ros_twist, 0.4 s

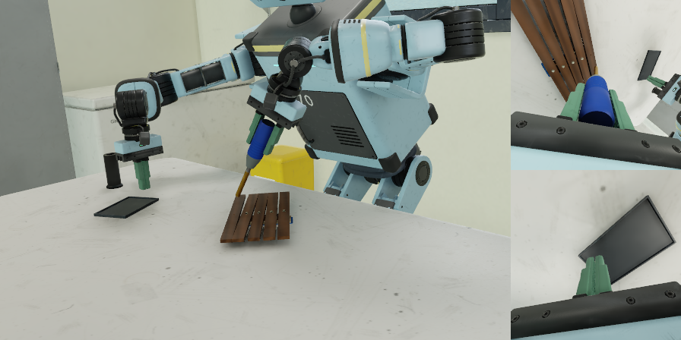R 581 -155 52, -1 2 -100, 100 -4 -1, 2. L 486 217 182, 16 -47 -87, 29 -82 50, 36. Base. Camera 1299 1245 453, -59 -77 -24, -78 63 -8

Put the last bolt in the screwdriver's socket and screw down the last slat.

right_twist: {linear: {x: -0.026, y: 0.048, z: 0.153}, angular: {x: 0.23, y: 0.26, z: -1.54}}
right_gripper: {position: 0.000}
left_twist: {linear: {x: -0.017, y: -0.183, z: 0.053}, angular: {x: -0.49, y: -0.18, z: 0.00}}
left_gripper: {position: 0.000}
cmd_vel: {linear: {x: 0.000, y: 0.000}, angular: {z: 0.000}}
